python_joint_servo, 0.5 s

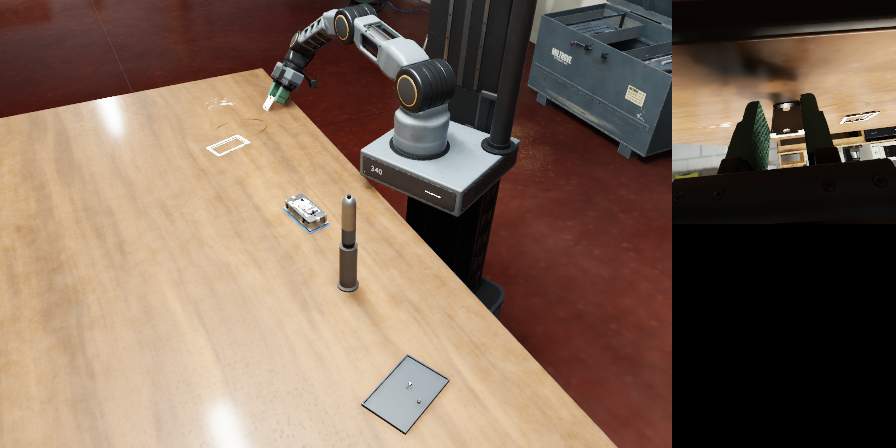R joints 108 72 51 41 66 -115, -21 -602 32, 59 -14 -80, 24 97 1, 30. Torso joints 474. Base. Camera 1279 721 934, -61 -50 -61, -63 77 0
arm.servo_j([1.892, 1.264, 0.897, 0.724, 1.155, -2.007])
arm.gripper.move(0.030)
torso.move(0.474)
base.move(0.000, 0.000, 0.000)

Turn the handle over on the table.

arm.servo_j([1.815, 1.208, 0.939, 0.305, 1.014, -1.730])
arm.gripper.move(0.028)
